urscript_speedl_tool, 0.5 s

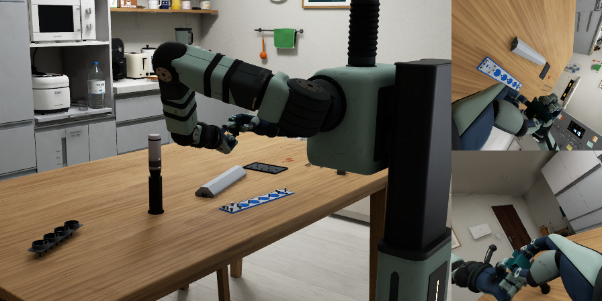R 33 308 1651, -56 7 -83, -82 -22 54, 21, tips 13 22 104, 20 55 105, 5 55 104, -8 34 48. L 26 320 1635, 58 -36 73, -3 -91 -42, 16, tips 14 -20 104, 13 -60 106, 5 -38 53, -9 -36 47. Base. Camera 1326, 0 23 97, 100 -1 0

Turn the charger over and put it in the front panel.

speedl(in_tool([0.000, 0.000, 0.000, 0.00, 0.00, 0.00]), a=5) # right
rq_move(237) # right
set_thumb([0.000, 0.000, 0.000]) # right
set_index([0.000, 0.000, 0.000]) # right
set_middle([0.000, 0.000, 0.000]) # right
set_ring([0.000, 0.003, -0.002]) # right
speedl(in_tool([0.000, 0.000, 0.000, 0.00, 0.00, 0.00]), a=5) # left
rq_move(178) # left
set_thumb([0.000, 0.020, 0.001]) # left
set_index([-0.001, -0.022, 0.002]) # left
set_middle([0.000, 0.000, 0.000]) # left
set_ring([0.000, 0.000, 0.000]) # left
set_base([0.000, 0.000, 0.000])
